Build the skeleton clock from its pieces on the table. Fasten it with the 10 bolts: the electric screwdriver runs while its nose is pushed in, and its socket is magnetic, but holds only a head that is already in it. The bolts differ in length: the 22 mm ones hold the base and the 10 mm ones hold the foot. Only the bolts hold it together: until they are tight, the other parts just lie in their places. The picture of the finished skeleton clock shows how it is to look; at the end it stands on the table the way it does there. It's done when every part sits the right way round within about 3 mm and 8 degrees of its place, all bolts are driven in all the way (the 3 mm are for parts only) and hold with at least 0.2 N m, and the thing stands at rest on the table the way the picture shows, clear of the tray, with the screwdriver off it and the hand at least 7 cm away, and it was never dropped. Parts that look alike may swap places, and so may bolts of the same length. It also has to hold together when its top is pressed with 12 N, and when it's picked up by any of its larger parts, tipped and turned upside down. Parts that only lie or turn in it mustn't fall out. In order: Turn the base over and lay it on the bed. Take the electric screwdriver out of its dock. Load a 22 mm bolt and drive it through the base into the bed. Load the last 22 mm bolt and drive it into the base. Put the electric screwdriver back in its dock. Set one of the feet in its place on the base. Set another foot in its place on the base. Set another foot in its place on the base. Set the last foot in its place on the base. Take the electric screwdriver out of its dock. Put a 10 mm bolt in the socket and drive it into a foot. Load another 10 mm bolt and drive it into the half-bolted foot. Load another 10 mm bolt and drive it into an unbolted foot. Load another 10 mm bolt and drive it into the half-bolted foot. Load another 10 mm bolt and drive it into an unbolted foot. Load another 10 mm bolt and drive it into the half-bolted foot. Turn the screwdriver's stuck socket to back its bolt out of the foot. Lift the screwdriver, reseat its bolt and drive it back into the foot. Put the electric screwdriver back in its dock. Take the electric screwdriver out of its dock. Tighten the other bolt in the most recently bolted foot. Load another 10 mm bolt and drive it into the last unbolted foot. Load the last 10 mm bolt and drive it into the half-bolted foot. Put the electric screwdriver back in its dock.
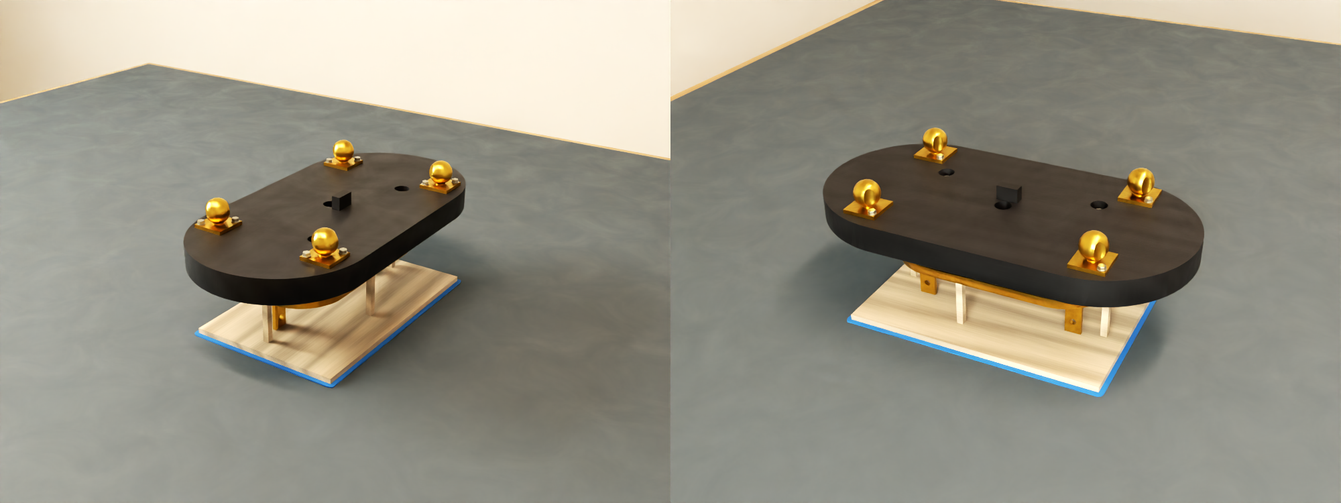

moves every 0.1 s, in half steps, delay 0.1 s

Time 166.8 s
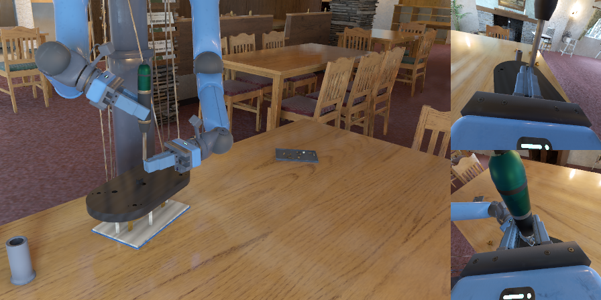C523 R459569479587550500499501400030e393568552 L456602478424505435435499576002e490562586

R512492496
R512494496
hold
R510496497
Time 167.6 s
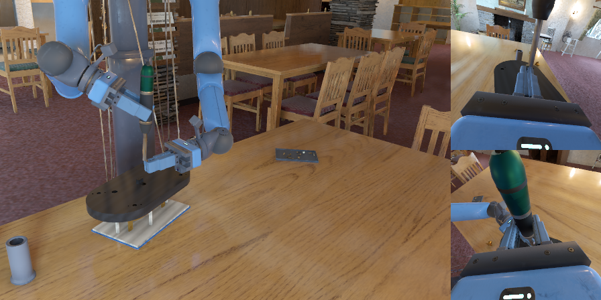C523 R460569478586551500499501400030e393567552 L456602478424506435435499576002e490562586

L492498503500502500500
hold
hold
hold
hold
L494498503
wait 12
R508494499
R508488499
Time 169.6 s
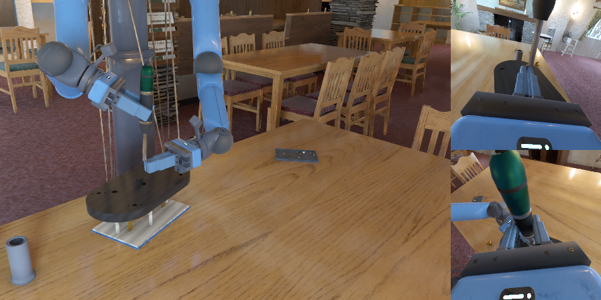C523 R460569478586550500499501400030e393567552 L456602478424506435435498576002e490562586

R508488499
R510490498
R514492496
R514494496
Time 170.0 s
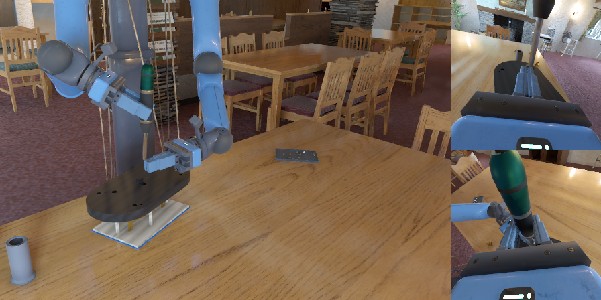C523 R460568478586551500499502400030e394567551 L456602478424505435435499576002e490562586

R510500498 L494498503
R500502502 L500498502
R496500503 L500500502
R496500501
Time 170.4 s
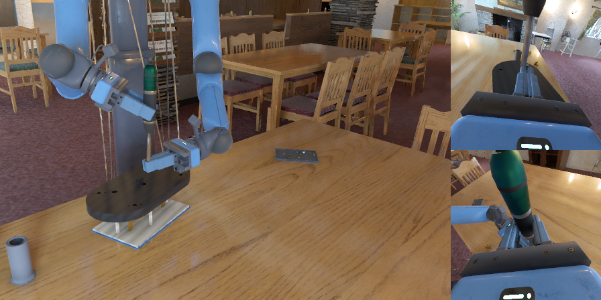C523 R462568478588547499499500400030e394567552 L455602478424506436436499577002e490562586

R500500500
hold
hold
hold
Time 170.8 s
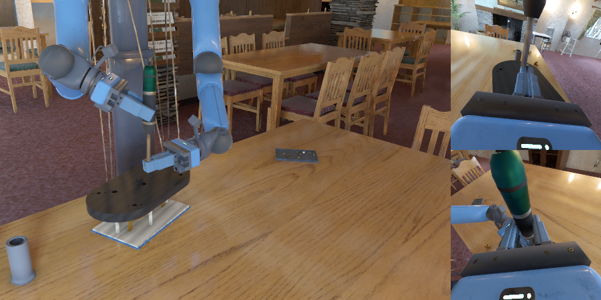C523 R462569478588547499499500400030e394567552 L456602478424506436436499576002e490562586

R498498502
hold
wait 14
R500494500
R498490500
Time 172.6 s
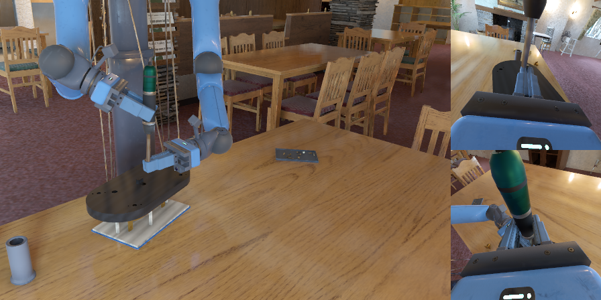C523 R462569478588548499499500400030e394567552 L456602478424506436436499576002e490562586

R496492503
R494496503
R492496503
R492496503
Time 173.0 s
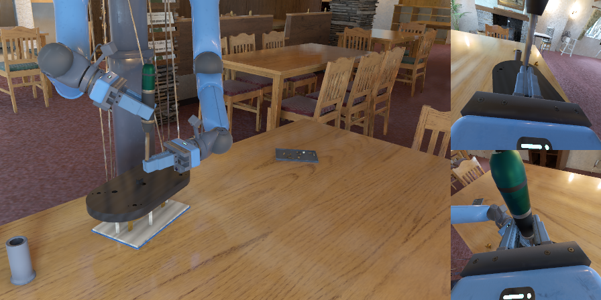C523 R461568478588548499499500400030e393567552 L456602478424506436436499576002e490562586

R494498503 L500498500
R498502502
R500504502
R502504502
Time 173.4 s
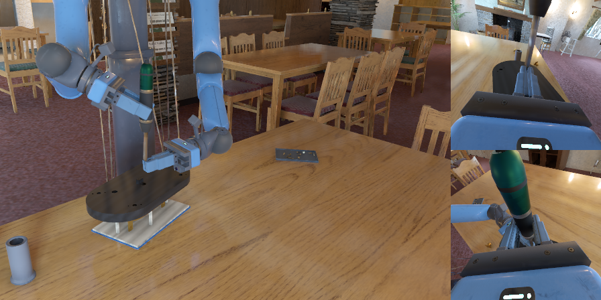C523 R460568478588547499499500400030e393567552 L456602478424506436436499576002e490562586

hold
hold
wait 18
R498498502
R498494502
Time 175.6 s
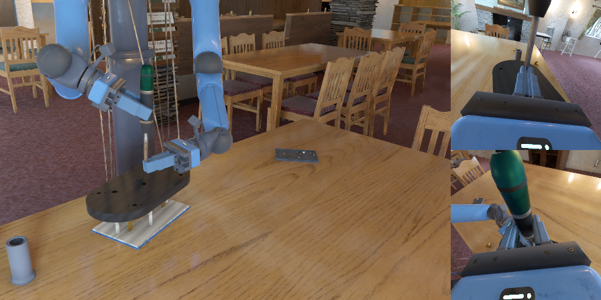C523 R460568478588547499499500400030e393567552 L456602478424506436436499576002e490562586

hold
hold
hold
R498498502
hold
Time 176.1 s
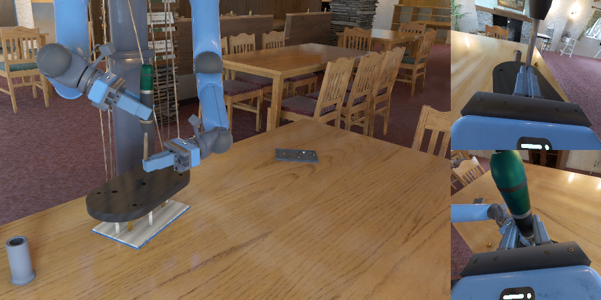C523 R460568478588548499499500400030e393567552 L456602478424505436436499577002e490562586

R498500500
hold
hold
hold
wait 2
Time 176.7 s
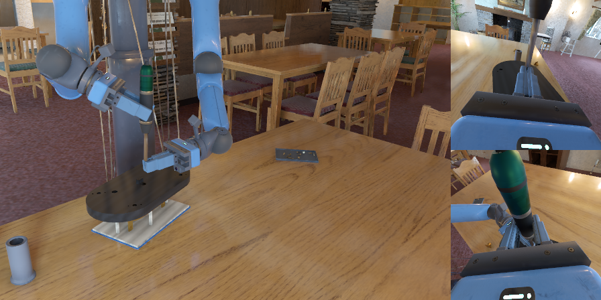C523 R460569478588547499499500400030e393568553 L456602478424506436436499576002e490562586

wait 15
R500502500
R500504502
R500504502
R500504502
R500506500
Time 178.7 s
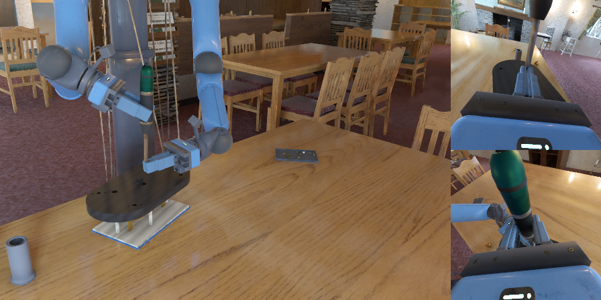C523 R460569478588547500499500400030e393568553 L456603478424506436436499576002e490562586

R500508500
hold
hold
hold
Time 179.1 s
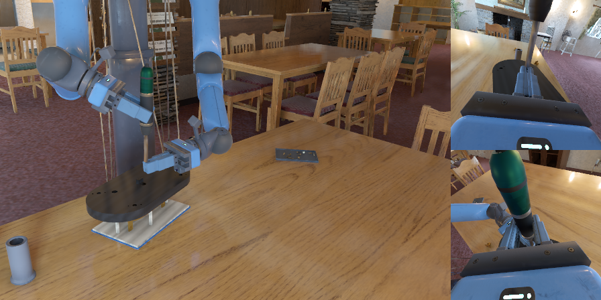C523 R460570478588547500500500400030e393568553 L456603478424507436435499576001e490562586

hold
hold
hold
R500498502
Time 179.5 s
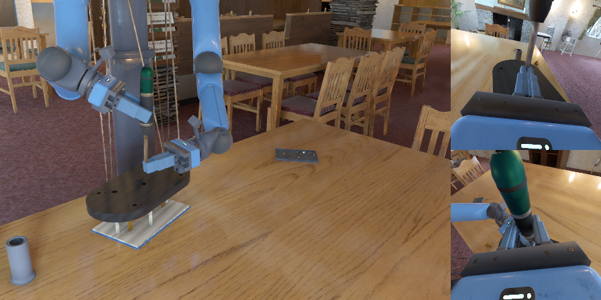C523 R460570478588547500500500400030e393568553 L456603478424506436436499576002e490562586

R500494502
hold
hold
hold
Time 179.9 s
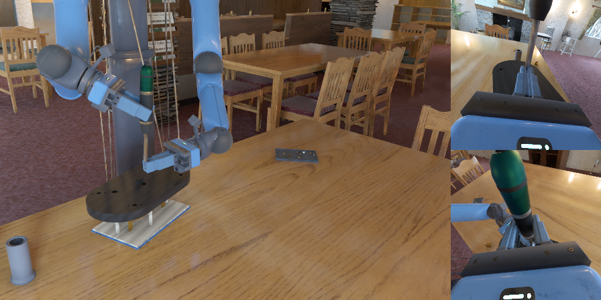C523 R460569478588547499499500400030e393568553 L456602478424506436436499576002e490562586

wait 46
L500496502498500500514
R500498502 L500498502498500500509
hold
L509498509
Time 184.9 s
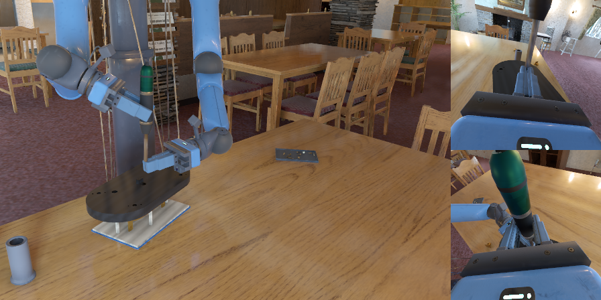C523 R460569479588547499499500400030e393568553 L456602478424506436436499577002e490562586

L526498522
L540500534499500496500
R502494502 L543502542496500488500
L550504549492502477500
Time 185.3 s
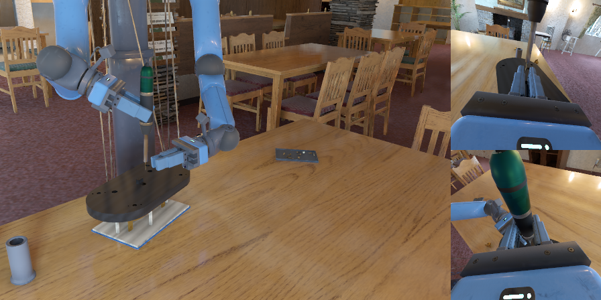C523 R460569479588548499499500400030e393568553 L462602483424507436436501576011e491564591

L555506558489502467500
L562508563488504459500
L567510569487506453500
R496500513 L568512573489506453500
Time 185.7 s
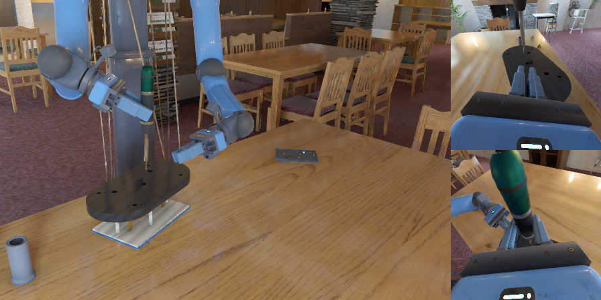C523 R460569479588548499499500400030e393568553 L475604496426522436441524577011e492570605

R493504533 L566514575491508453500
R492506552 L568516573491508453500
R493506562 L572516572493510453503
R493506562500498498500 L572518574497510454500
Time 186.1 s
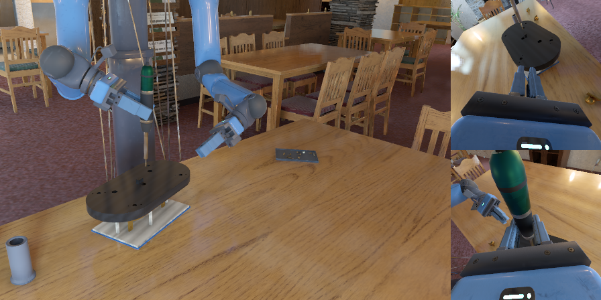C523 R459571487588548499499500400030e392570559 L490607513435543437458549577011e490573618

R494508554 L572522574499510454500
R494516539 L572524574501512453500
R496526527 L572522574505512453503
R498530514 L572522574507512454496
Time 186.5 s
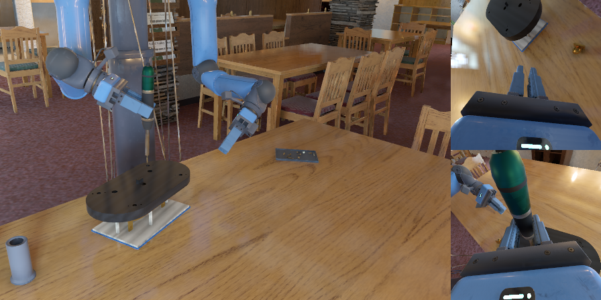C523 R458574497588547500500500400030e389573570 L505611529449563442484560579014e487574626

R501530506502500500500 L574522576507512454500
R500522502 L576522575509512456500
R500508502 L578520575511512456500
L581518577516512457500
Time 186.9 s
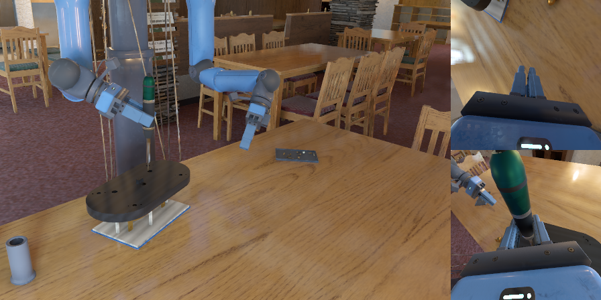C523 R458580498588547500500501400030e389573573 L522616546469581449510556582009e484574631

L583516576518512457500
L582518574518512459500
L578518575520510458503
L578514575522508460503
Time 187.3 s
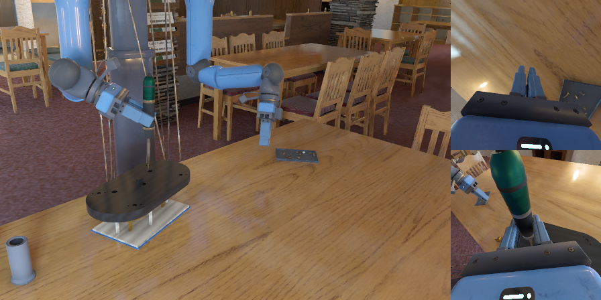C523 R458580498588547500500500400030e389573573 L540620562493592462532538586009e481574634

L584510572525508462503
L583508566525506464503
L574510561525506468503
L556520546519504477496
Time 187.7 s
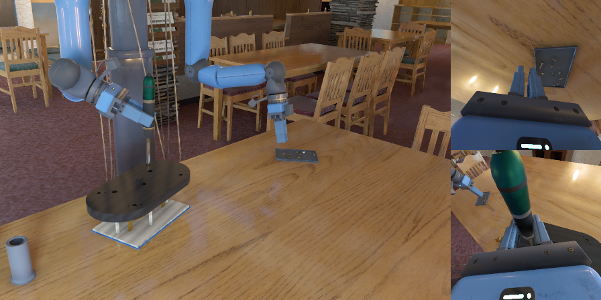C523 R458580498588547500500500400030e389573573 L557622578518596478544512589012e479574634

L536528525510502486500
L518524509505500493500
L507510503502500498505
L500502500
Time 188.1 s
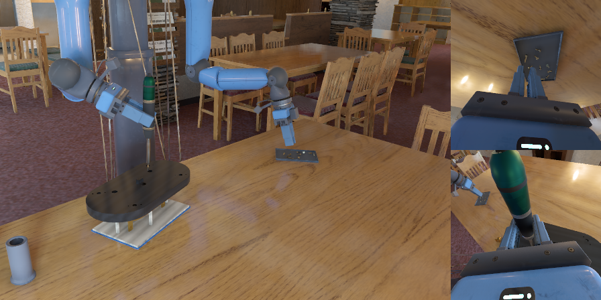C523 R458580498588547500500500400030e389573573 L564627583526595485545502589010e480574634

hold
hold
L500500500
hold
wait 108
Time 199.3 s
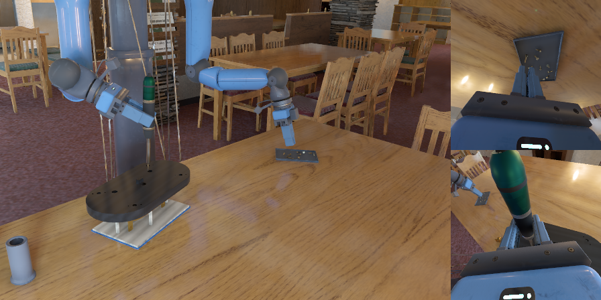C523 R458580498588547500500500400030e389573573 L564627583526595485545502589007e480574634

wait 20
L500502500500500498500
R502500500 L500512500497500492500
R506504499 L500526498494500487500
R506504499 L503534495494500487500
R502504500 L507536495495500491500
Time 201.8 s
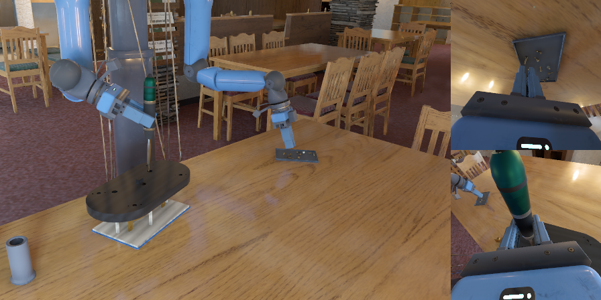C523 R459580498588547500500501400030e389573573 L564630583531593483545501589007e478574635

R502504500 L506528497
R502504500 L504520499500500498500
R500502500 L502514500
R498502502 L500510500500500500493
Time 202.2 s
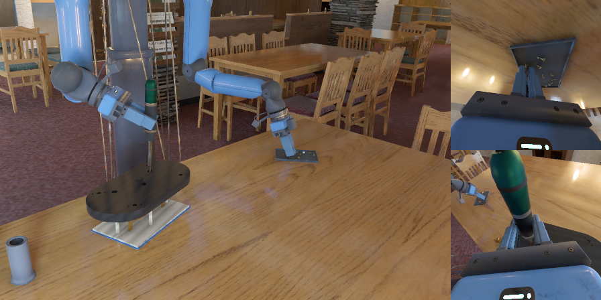C523 R459581498588547500500500400030e389573573 L565637582535592481545501589007e477574636

R498504502
R500504500
L500500500
hold
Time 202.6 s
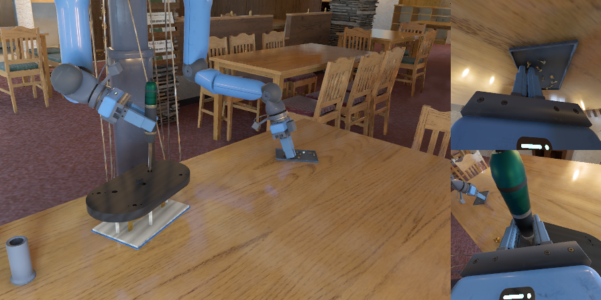C523 R459583498588547500500500400030e389573574 L565638582535592481545501589002e477574635

hold
hold
hold
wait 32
R500500502 L500496500
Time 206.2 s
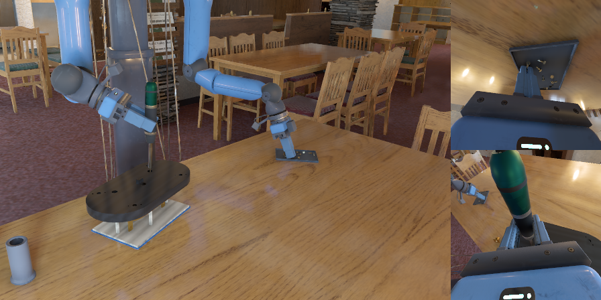C523 R459583498588547500500501400030e389573573 L565638582535592481545501589002e477574635

R500506502 L498486500
R500508502 L505478503500496500500
R500508500 L515478506500492500500
R500508500 L529482504500486500500
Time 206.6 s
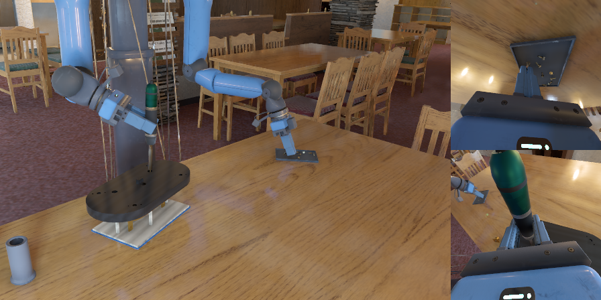C523 R459584498588547500500500400030e389573574 L566635582536592481544501590002e477574636

R500506500500500498500 L549490501500476500500
L557498499500474500500
R502504500 L549502501500480500500
L534506499500486498500
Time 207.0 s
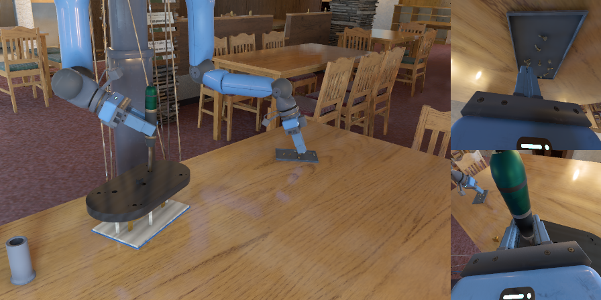C523 R459585498588547500500500400030e389573574 L576633582538592487529502596002e484574631

L522512499500492498500
L512516500500496500500
L506516501
L504512499500500500515
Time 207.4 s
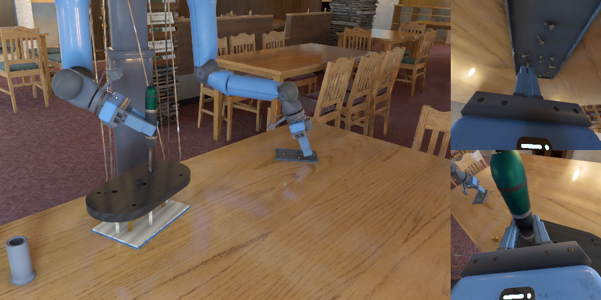C523 R459585498588547500500500400030e389573574 L580636582539592489523502597002e488574629

L502506500500500500508
hold
hold
L498500500501500504500
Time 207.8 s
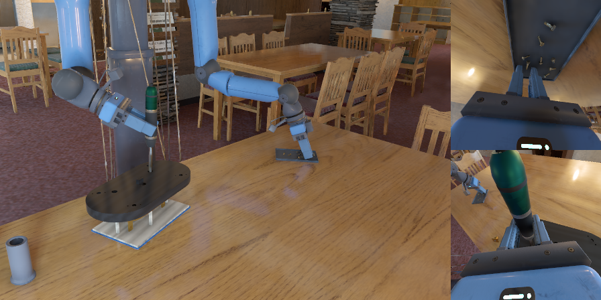C523 R459586498588547500500500400030e389573574 L581638582539592489523502597017e489574628

L498502500503500510500
L498502500505500517500
L500504500506500527500
L502504500507500531500
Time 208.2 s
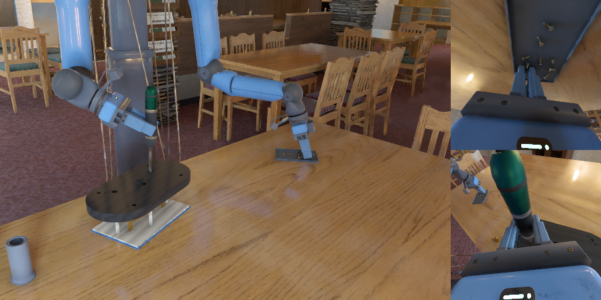C523 R459585498588547500500500400030e389573574 L580638583530595492523501597009e492574627

L500502500509500533500
L498502500509500531500
L500502498506500525500
L500502498505500519500
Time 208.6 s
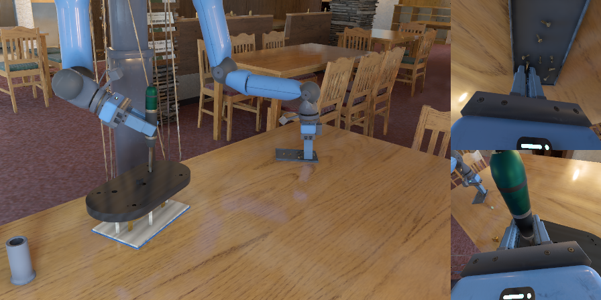C523 R459586498588547500500500400030e389573574 L580639582507600497523501597009e504571621

L502502500
L500502500501500504500
hold
L500500500
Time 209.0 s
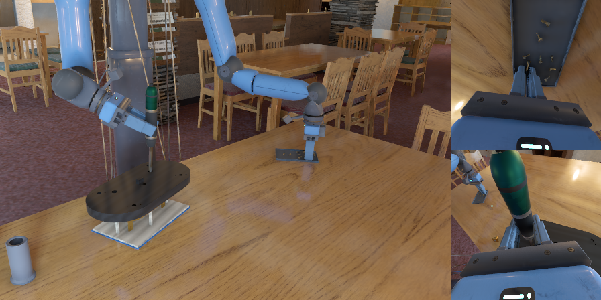C523 R459586498588547500500500400030e389573574 L580639582499600499523501597009e509569618

L500500500500500500491
hold
hold
hold
hold
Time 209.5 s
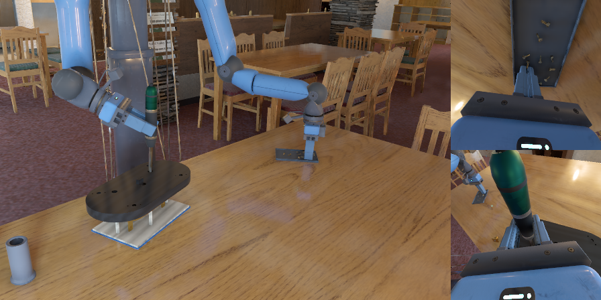C523 R459586498588547500500500400030e389573574 L580639582499600499523501597002e510569618

hold
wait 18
R500500502
R498496502
hold
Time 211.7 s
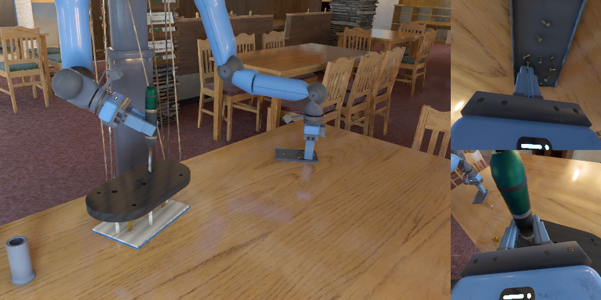C523 R459585498588547500500500400030e389573574 L580639582499600499523501597002e510569618

R500500500
R500502500
R500504500
hold
